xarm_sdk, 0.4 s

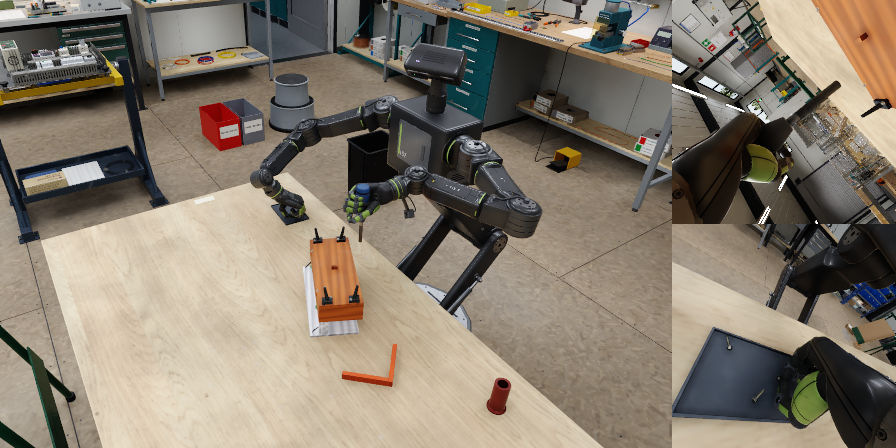R 416 -271 -2, -4 1 -100, -93 38 4, 0, tips 17 39 106, 19 52 107, 7 44 74, -10 40 66, -21 40 59. L 522 262 335, 86 50 -11, -49 86 15, 0, tips 15 -43 124, 17 -53 123, 6 -42 78, -10 -38 74, -23 -36 72. Base. Camera 1193 1204 1103, -45 -69 -56, -84 54 2
right.set_servo_cartesian([415.7, -270.6, -1.8, 177.8, -0.1, -112.1])
right.set_gripper_position(0)
right.move_thumb(17.5, 38.6, 105.7)
right.move_index(19.1, 52.4, 107.2)
right.move_middle(6.7, 43.7, 73.9)
right.move_ring(-10.0, 40.3, 65.6)
right.move_little(-21.0, 39.6, 59.1)
left.set_servo_cartesian([521.7, 262.1, 334.7, 126.9, 79.4, 156.8])
left.set_gripper_position(0)
left.move_thumb(15.4, -42.8, 124.0)
left.move_index(16.9, -52.5, 123.0)
left.move_middle(5.9, -42.4, 78.0)
left.move_ring(-9.6, -38.4, 74.5)
left.move_little(-22.6, -36.5, 71.8)
base.move(0.0, 0.0, 0.0)

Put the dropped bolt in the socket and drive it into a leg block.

right.set_servo_cartesian([415.6, -270.7, -3.0, 177.9, 0.0, -112.1])
right.move_thumb(18.5, 42.1, 103.7)
right.move_index(20.3, 48.5, 105.1)
right.move_middle(6.7, 43.7, 68.6)
right.move_ring(-10.0, 40.3, 61.3)
right.move_little(-20.1, 40.2, 54.7)
left.set_servo_cartesian([521.7, 262.0, 335.0, 128.3, 79.2, 158.1])
left.move_thumb(16.8, -56.7, 119.0)
left.move_index(18.8, -40.9, 117.8)
left.move_middle(5.9, -43.3, 73.9)
left.move_ring(-9.7, -40.5, 65.8)
left.move_little(-20.7, -38.8, 59.6)
base.move(0.0, 0.1, 0.0)
